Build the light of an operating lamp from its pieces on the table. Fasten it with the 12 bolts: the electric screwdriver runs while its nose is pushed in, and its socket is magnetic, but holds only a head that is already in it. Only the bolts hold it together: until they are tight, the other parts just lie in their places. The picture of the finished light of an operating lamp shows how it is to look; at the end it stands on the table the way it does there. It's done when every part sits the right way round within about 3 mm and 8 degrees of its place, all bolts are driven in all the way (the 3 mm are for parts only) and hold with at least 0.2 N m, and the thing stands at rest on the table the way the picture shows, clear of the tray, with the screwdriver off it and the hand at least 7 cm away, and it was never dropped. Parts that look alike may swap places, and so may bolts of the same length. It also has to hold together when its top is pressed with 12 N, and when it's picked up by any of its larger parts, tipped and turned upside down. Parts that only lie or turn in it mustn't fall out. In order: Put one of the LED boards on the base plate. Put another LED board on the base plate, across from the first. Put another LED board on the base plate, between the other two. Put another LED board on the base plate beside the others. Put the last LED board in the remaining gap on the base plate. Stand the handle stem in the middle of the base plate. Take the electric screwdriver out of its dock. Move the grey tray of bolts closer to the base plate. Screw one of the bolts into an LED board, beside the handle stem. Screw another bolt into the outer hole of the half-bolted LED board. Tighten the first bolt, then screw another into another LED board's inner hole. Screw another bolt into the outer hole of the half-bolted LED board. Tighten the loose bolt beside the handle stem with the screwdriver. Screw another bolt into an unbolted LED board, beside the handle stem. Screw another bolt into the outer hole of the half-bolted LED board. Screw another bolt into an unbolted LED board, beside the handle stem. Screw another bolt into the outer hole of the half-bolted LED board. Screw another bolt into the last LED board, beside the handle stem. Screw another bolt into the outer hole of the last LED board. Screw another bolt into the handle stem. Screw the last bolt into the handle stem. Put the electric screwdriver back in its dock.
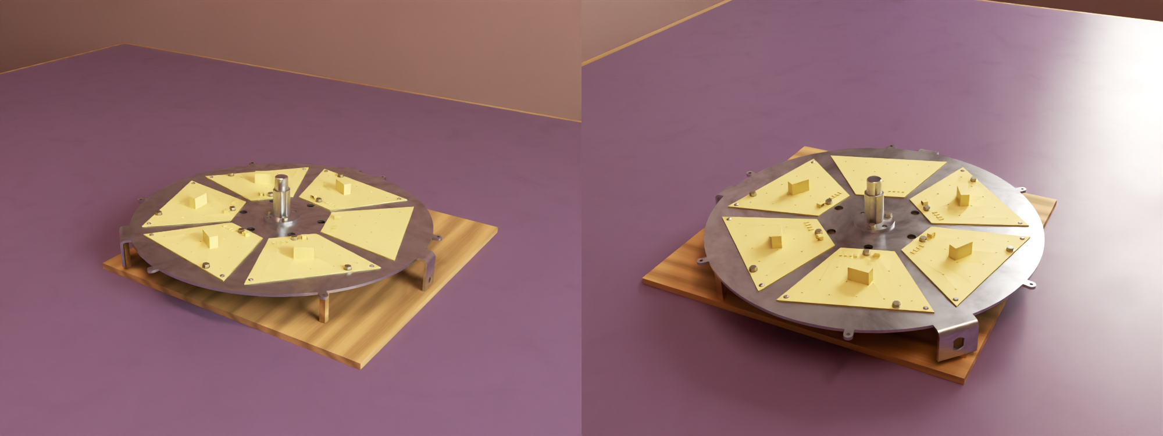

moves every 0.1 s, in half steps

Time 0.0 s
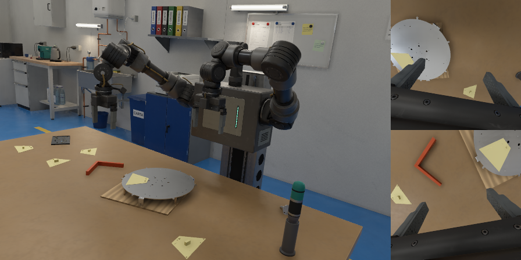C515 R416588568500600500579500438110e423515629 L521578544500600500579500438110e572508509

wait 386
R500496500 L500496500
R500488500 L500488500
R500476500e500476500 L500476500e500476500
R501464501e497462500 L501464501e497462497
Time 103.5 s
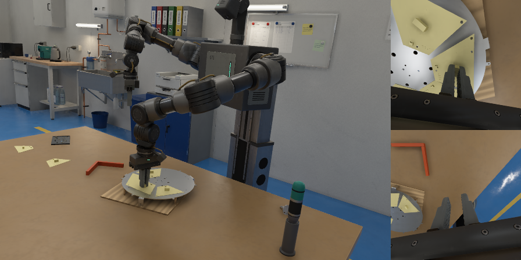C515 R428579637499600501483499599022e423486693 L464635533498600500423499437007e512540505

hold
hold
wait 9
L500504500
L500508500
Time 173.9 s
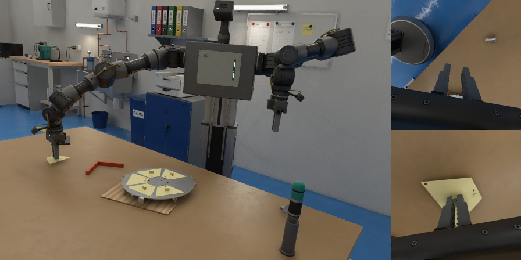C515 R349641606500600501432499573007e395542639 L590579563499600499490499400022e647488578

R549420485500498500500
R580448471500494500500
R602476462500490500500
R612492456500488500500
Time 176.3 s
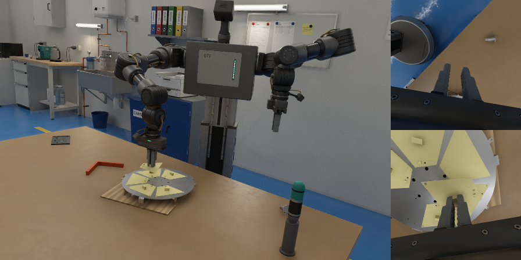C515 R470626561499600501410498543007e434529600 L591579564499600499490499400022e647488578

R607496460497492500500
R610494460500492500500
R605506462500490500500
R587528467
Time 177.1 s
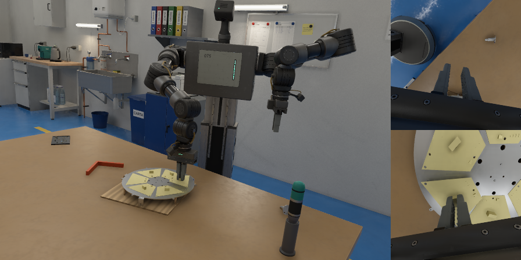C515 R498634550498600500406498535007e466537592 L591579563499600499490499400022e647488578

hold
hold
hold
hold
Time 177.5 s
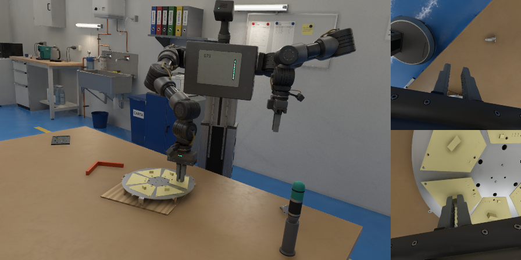C515 R498635550498600500406498535007e466538592 L591579564499600499490499400022e647488578

hold
hold
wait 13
R499504501
R499506501
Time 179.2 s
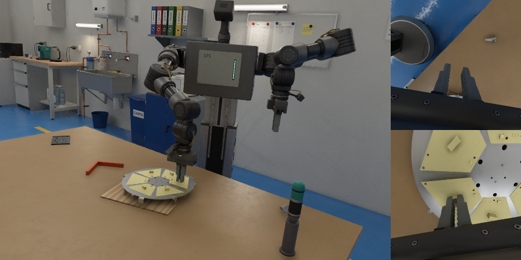C515 R498636550498600500406498535007e466538592 L591579564499600499490499400022e647488578

R499508501
R500506500
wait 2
R500502500
hold
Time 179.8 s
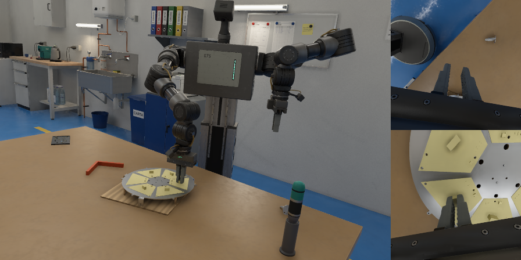C515 R498637550498600500406498535007e467539593 L591579564499600499490499400022e647488578

hold
R500504500
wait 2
R499504501500500500500
hold
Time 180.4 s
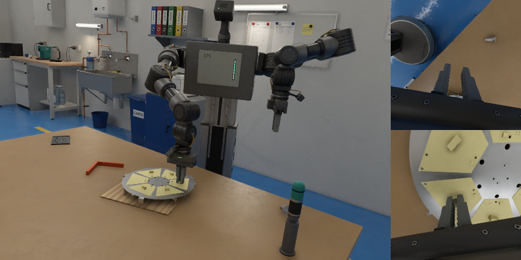C515 R498637550499600500406498535007e467539593 L591579564499600499490499400022e647488578

hold
hold
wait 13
R499502501499500501515
hold
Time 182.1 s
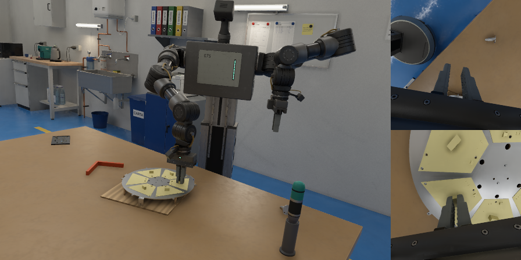C515 R498637550499600500406499535014e467539593 L591579564499600499490499400022e647488578

hold
R500500500500500500500
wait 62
R500496500 L501502499500498500511
R500476500 L502512490500486500500
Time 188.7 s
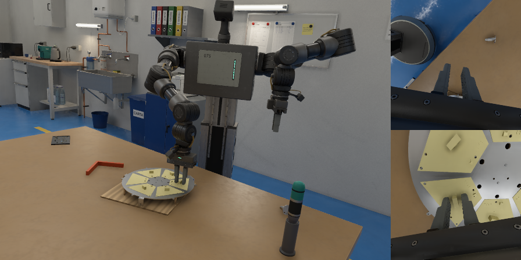C515 R498637550499600500406499535022e467539593 L591579563499600499491499400022e647488578

R497452500 L505524479500472500527
R488426508e461442493 L507538463500454500500
R478414521 L510550452500440500519
R456416538 L513560441500428500500
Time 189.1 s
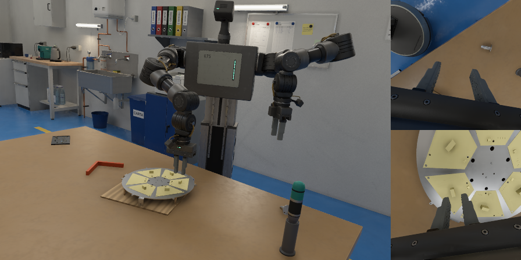C515 R496625552498600500406499535022e460530592 L592586557499600499518499402058e646494576

R439426552e408432515 L513568435500418500500
R427438560 L512570434500416500500
R427440563e406436531 L512572434500416500500
R426442567e411434537 L515576434500414500500
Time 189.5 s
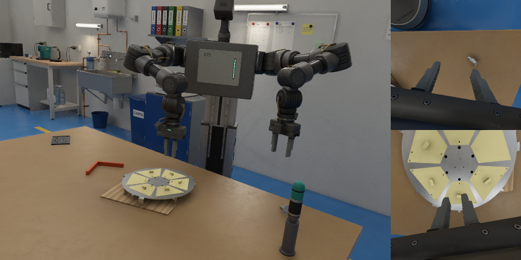C515 R484612562499600499406499535022e441518596 L595599544500600500567500426058e643504572

R426440567 L514572433499414501500
R429438564 L514570433497414500500
R427442566e422450554 L514574433497416500500
R426438564e429434559 L512572431500414500500e457560483
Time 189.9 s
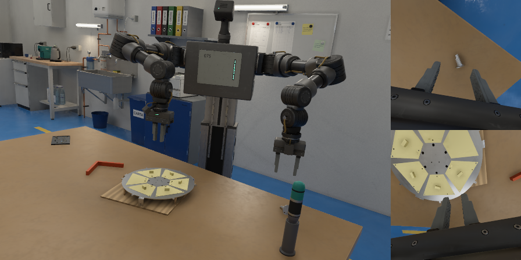C515 R470600575499600499406499535022e424506605 L598614531500600500597500475058e637516568

R426438564e434430564 L511572432499418501500
R430438563 L509574445497434500500
R430440566 L507582461497450500500
R431440564 L502566479497474500500
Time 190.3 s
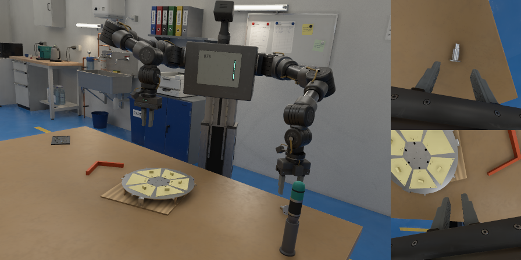C515 R456588587499600499406499535022e411495619 L600629520500600500598500521058e628529566

R434446559e447462577 L499548493
R446458548e464462564 L497524500
R465472533e482464545 L500510500500500500500
R482486516
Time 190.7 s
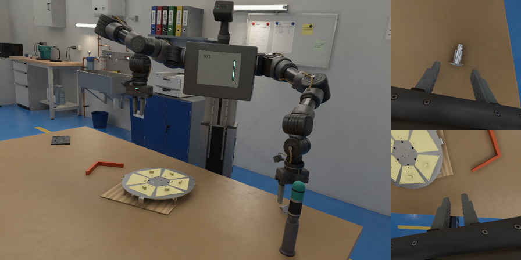C515 R446579596499600499406499535022e402488632 L600635519500600499597500526058e626534566

hold
L500500500
hold
hold
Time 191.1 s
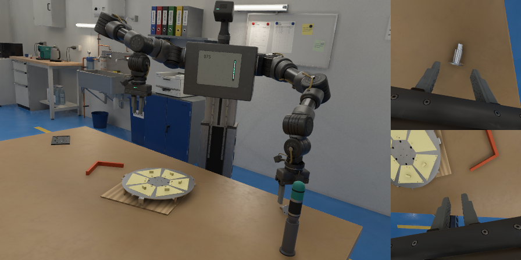C515 R445579597499600500406499535022e402487633 L600635519500600500597500526058e626534566

hold
hold
hold
hold
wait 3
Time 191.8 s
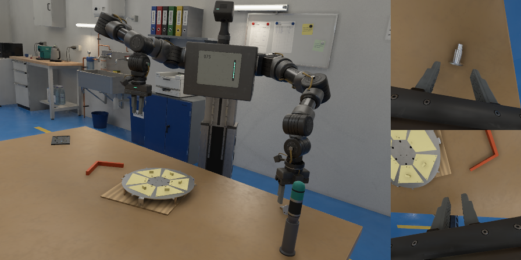C515 R445579597499600500406499535022e402487633 L600635519500600500597500526058e626534566

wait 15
L500506500
L500518500
L500530500
L500536500
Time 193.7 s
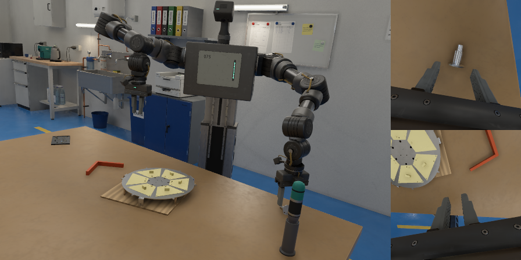C515 R445579597499600500406499535022e402487633 L600638519500600500597500526058e624536566

L500536500
L503534500
L503524500
L500512500
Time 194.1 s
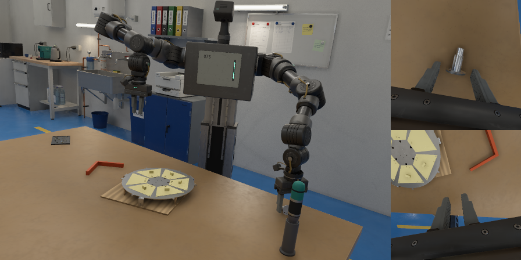C515 R445579597499600500406499535022e402487633 L601645519500600500597500526058e622541566

hold
L500500500
L500500500500500500460
L500500500500500500460
L500500500500500500460
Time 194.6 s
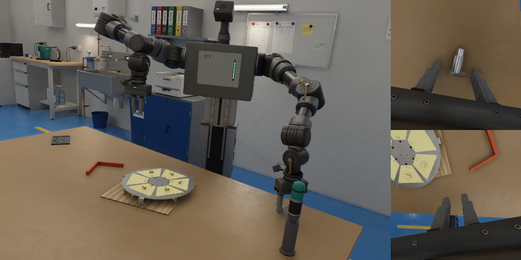C515 R445579597499600500406499535022e402487633 L600645519500600500597500526052e621541566

L500500500500500500460
L500500500500500500462
hold
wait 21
R501498501500500500503 L500498500
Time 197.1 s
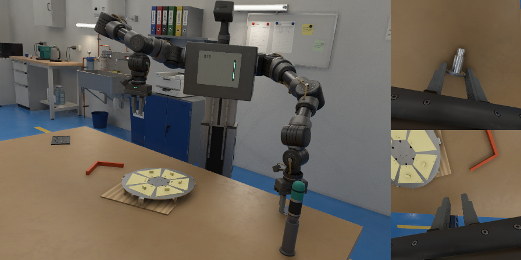C515 R445579597499600500406499535022e402487633 L600645519500600500597500526035e621541566

R510498499 L501480501e510478496
R521496494500500500507 L501456501
R540494487500500497500 L501426501500506500500
R554492485499500493503 L497408503501516501500
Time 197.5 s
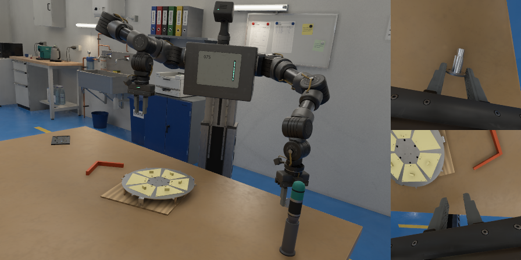C515 R450578595500600500407500536032e404486631 L601635519500600499597500523035e625535566

R568492482496498490500 L491418511500542503500
R574492483496498490500e531492468 L485446522501568501500e518446499
R576490481498498489500 L481472529500586500500
R577488480499498490500 L481482529501590499500
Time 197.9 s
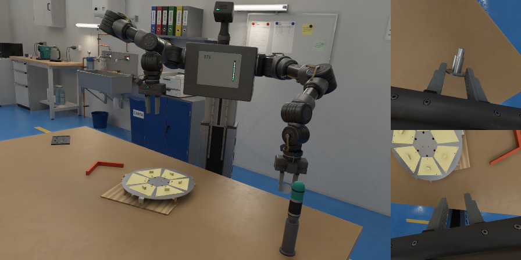C515 R464576592507600498406507534032e410485624 L598625523499600499597501477035e630524566

R577488480498498489500 L482486531501590499500
R577490480496500490505 L482486531500590500500
R577490480498500489500e538494467 L483486529500590500500
R579490479499498490500 L485486531501592499500e500480500
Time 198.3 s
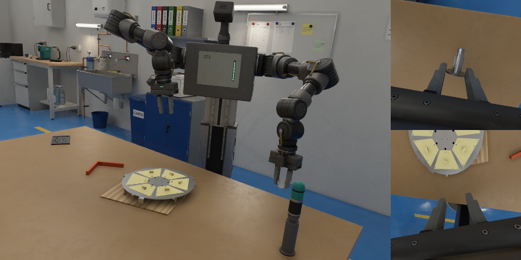C515 R478574588513599497407513534037e417485618 L594623529500600500572500431035e630519566

R577490480499498490500 L485484528501590499500
R578490481496498490500 L486486529503590497500e504492502
R577488480496500490500e539502469 L486486526503590497500
R577490480498500489503 L486486526502592496500e496488498
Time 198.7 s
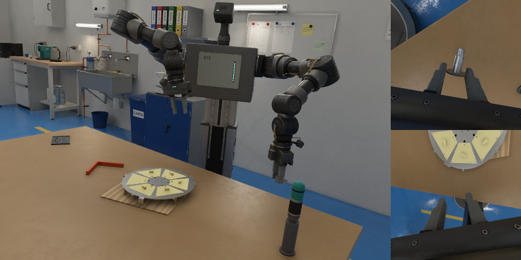C515 R495572583520598495408520533037e426485612 L591620535502600501511500401035e630516566

R577490480498500489500 L489484521499590496500e499490499
R578500481498498489494e546510470 L492490521499590493500
R571514483497498491500 L491488514496590493500
R558538486 L491488511495592491500e497492500
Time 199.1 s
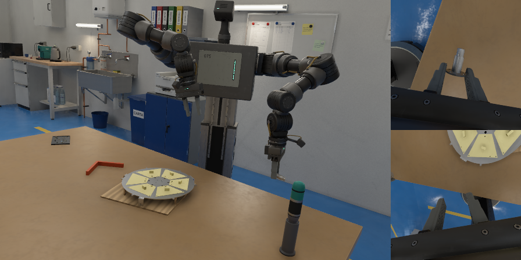C515 R509573580526596495409526531040e435486605 L590618538506600496452499413035e629514566

R540546490499500496504 L486480502492590491500e503498500
R524552494e521540478 L484484498490588490500
R514544498 L479486492486590488500
R507536499 L471488486483590491500
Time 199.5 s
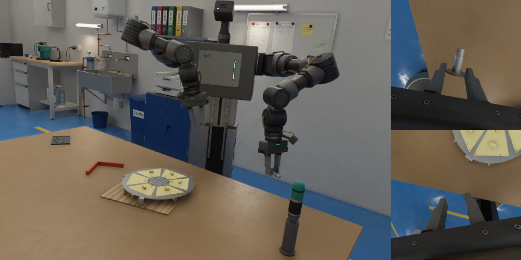C515 R514583579527596494409528531034e440494600 L586615538507599484410499456035e629513566

R504514499 L460482480478588494500
L450484479475586496500
L434484479470586500500e513508505
L423484479469584505500
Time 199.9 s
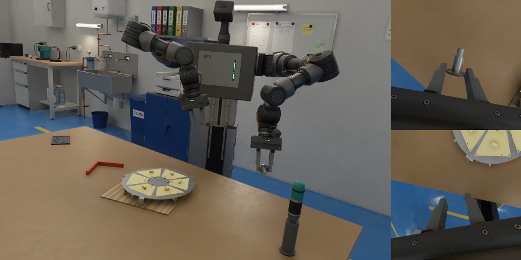C515 R514584579527596494409528531034e440495600 L575612533495594466401499513035e629511566

L408484487464584512500
L395480494463582519500
L386482513462580524500
L382480526464578529500e536548513
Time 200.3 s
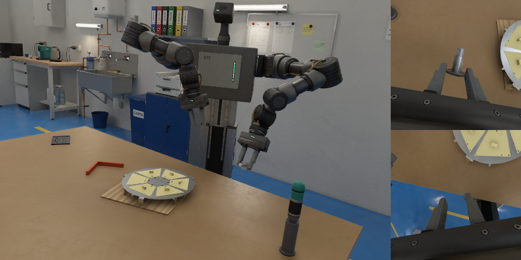C515 R514584578527596494409528531034e440496600 L558609533467584456419498558035e635517567

L383480541466574537500
L384480557469572543500e532568517
L392480571474566549500
L398478582480564552500
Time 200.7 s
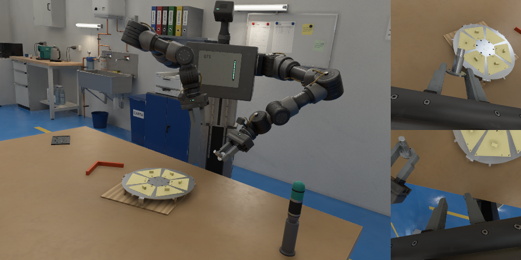C515 R514584578527596494409528531034e440495600 L535605543429562466455498589035e639529570

L415478596484562556500
L427474607488560560500
L442474617494560563500
L455476619498558562500e473582515
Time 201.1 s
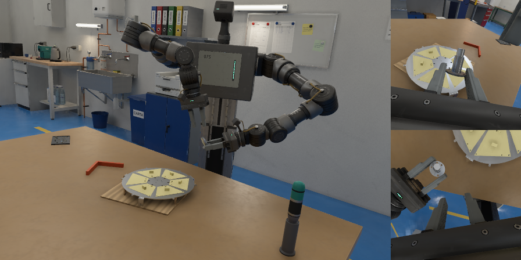C515 R514584579527596494409528531034e440495600 L520600565403523500500498600035e639545573

R500500500 L470480599500548552500
L481486573502534540500
L490492542502520523500
L495496521
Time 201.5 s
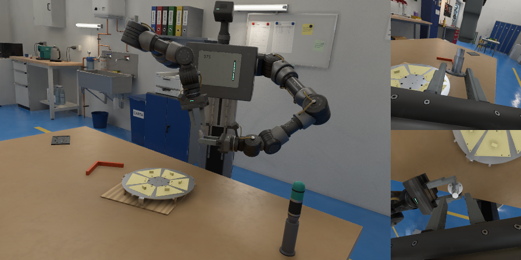C515 R514584578527596494409528531034e440495600 L516597578402500521521500598035e634556575

L500498506500502503500
hold
hold
hold
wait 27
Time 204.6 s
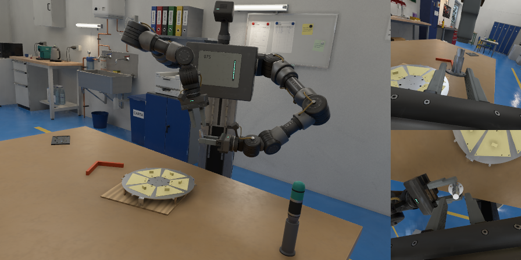C515 R514584578527596494409528531034e440495600 L516597578402500521521500598035e634556575

R503506500
R504516499
R507526499
R509532497
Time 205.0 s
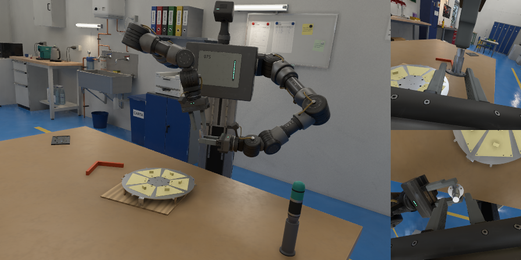C515 R515588578527596494409528531034e441497599 L516597578402500521521500598035e634556575

R509532497
R509528497
R507518499
hold
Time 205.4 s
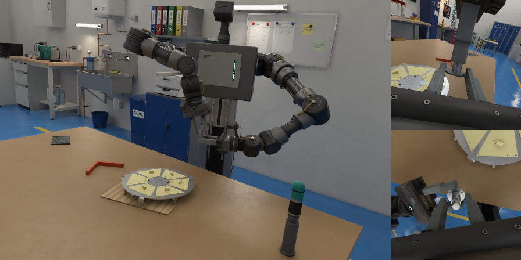C515 R517593578527596494409528531034e443502597 L516597578402500521521500598035e634556575

hold
R499498501499500501466
hold
R500500500500500500500
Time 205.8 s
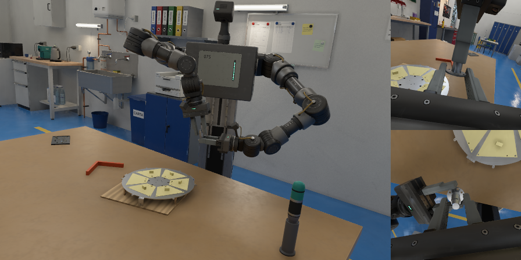C515 R517592578527596494409527531021e443502597 L516597578402500521521500598035e634556575

hold
hold
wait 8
L500498500500500500525
hold
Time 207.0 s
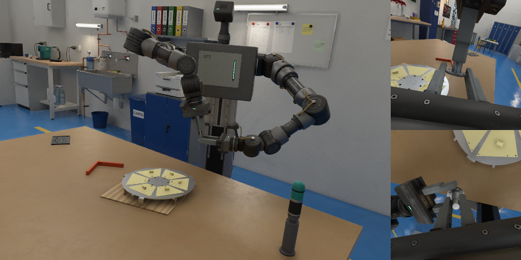C515 R517592578527596494409527531015e443502597 L516597578402500521521500598035e634556575

hold
hold
hold
hold
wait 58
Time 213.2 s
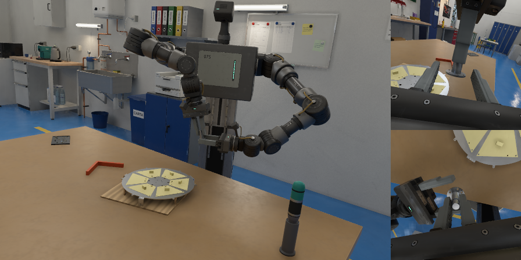C515 R517593578527596494409527531015e443502597 L516597578402500521521500598060e634556575

R499492501 L506500500
R491474503 L526500495
R480462499501508501500 L550500486500500497500
R458470484504534507500e487466512 L576498476498496489500
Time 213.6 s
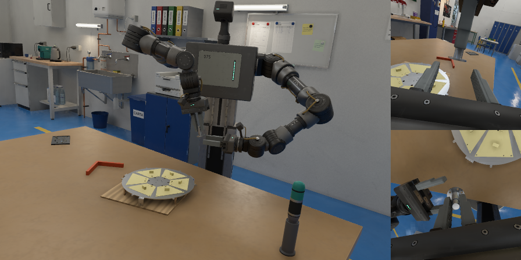C515 R515589578527596494410527533015e441499598 L521597577402500521521500598060e637555576

R440492471507560513500 L583494463497488473500
R432514462508580517500 L574492447495478447500
R432528462511586517500 L559490440494470429500
R435534468511588515500 L560488438496466419500e536368494
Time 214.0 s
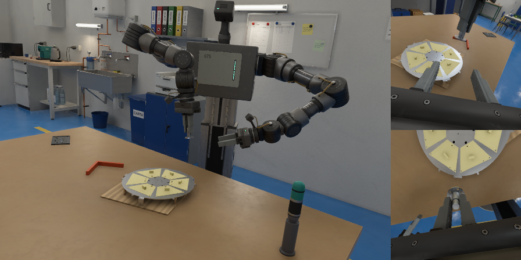C515 R503589571513599489433517572015e441497599 L535596568405530508508498600060e650536577

R437536474512588510500 L575486443501464417500
R447536481511590509500e504526493 L595482449505462418500
R457532483511588506500 L610478460510460420500
R464534485508588503500 L620474473514458424500e479386498
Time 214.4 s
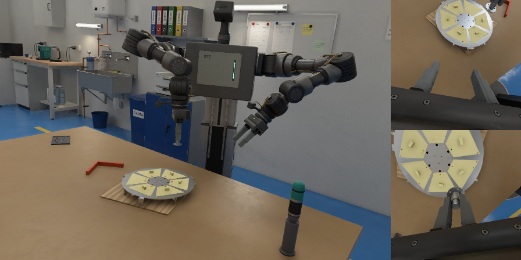C515 R492596567502600493485507599015e442503597 L552593558434574489481498598060e652511576

R467534485507588502500 L622472487519458430500
R468536483507590502500 L622468504523456437500
R472534479507590499500 L617464517527452441500
R477534478504588499500e499532499 L607456529529446449500
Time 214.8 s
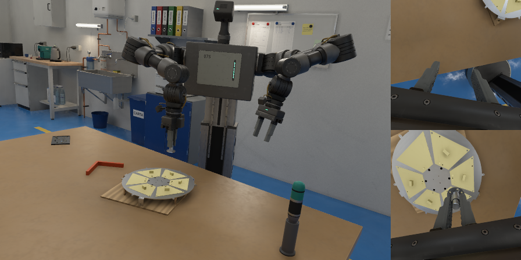C515 R486604563499600499551501586015e441511597 L578586558479597489448498586060e648493577

R477534478501588499500e503518497 L592454534528444457500e476448506
R479534478501588499500 L567460533524450470500
R481530474500590497500 L540470525516464482500
R480538472501590499500e501540499 L518488513509480492500
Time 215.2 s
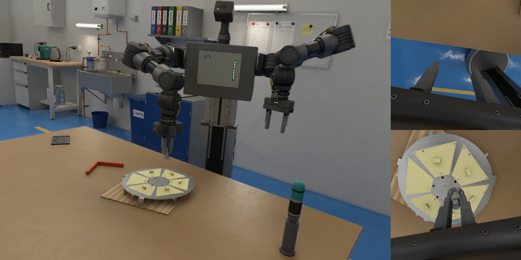C515 R482611558500600501591500541015e441516596 L591578564498600498425500566060e646485579

R477536470500590500500 Le493494498
R480534470500588500500 L499500501
R480538472499584499500 L499498501501500499500
R482562481499568499500
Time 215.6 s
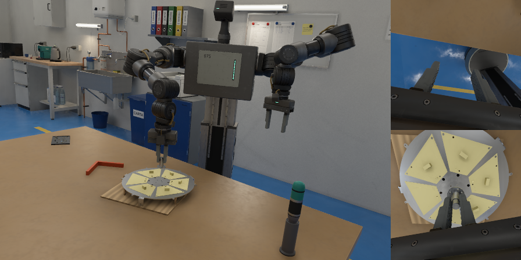C515 R478619553501600501599499484015e443524596 L591578564499600500424500565060e645484579

R486572485499548501500
R495570491499524501500
R499550496
R501524499
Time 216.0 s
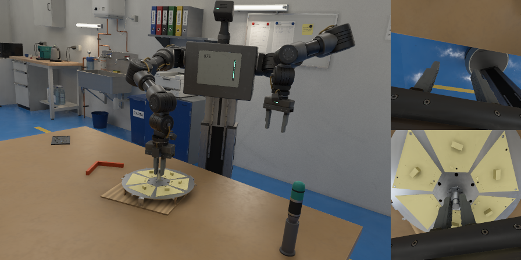C515 R476631551500600500595500469015e445534596 L591578564499600500424500565060e645484579

Re499514501
hold
R499500501
hold
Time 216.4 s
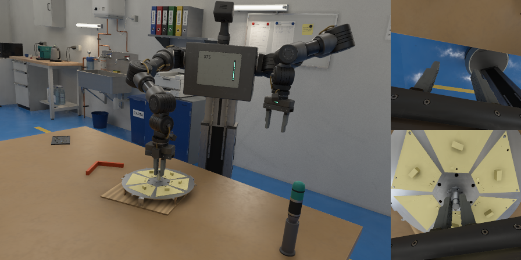C515 R476631551500600500595500469015e445535596 L591578564499600500424500565060e645485579

hold
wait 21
R500500500
R500504500
R500508500
